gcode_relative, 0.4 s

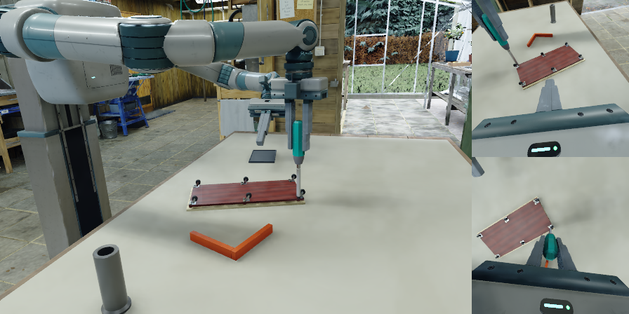R 754 -82 922, 1 0 -100, 96 -28 1, 28. L 600 110 875, 0 -79 -62, -100 0 0, 0. Base. Camera 882 -897 1156, -33 89 -30, 94 33 -5

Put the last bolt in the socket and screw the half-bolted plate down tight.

T1 G91 G1 X1.5 Y2.2 Z0.0 A0.0 B0.0 C0.0 S0.2
